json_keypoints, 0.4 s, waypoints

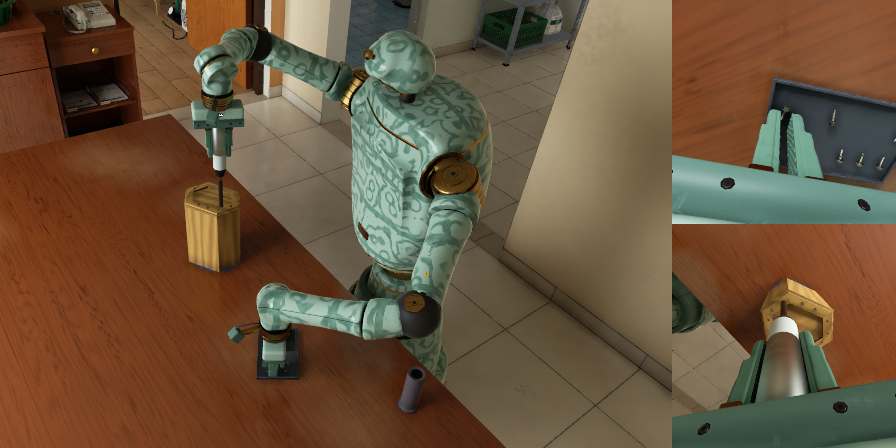R 516 -102 370, 0 0 -100, 99 -17 0, 31. L 510 275 18, 0 0 -100, -37 -93 0, 9. Base. Camera 835 1080 1133, -38 -69 -62, -90 42 9
{"right": {"points": [515.7, -102.7, 490.0, 490.8, -98.0, 370.0, 540.7, -106.7, 370.0]}, "left": {"points": [510.2, 274.7, 138.3, 505.0, 261.8, 18.3, 515.7, 288.5, 18.4]}, "base": [0.0, 0.0, 0.000]}

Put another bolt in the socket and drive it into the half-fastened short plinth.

{"right": {"points": [516.4, -102.5, 490.3, 506.5, -100.4, 370.3, 526.2, -103.9, 370.3]}, "left": {"points": [510.7, 274.7, 133.9, 505.1, 262.9, 13.9, 514.7, 286.9, 13.9]}}
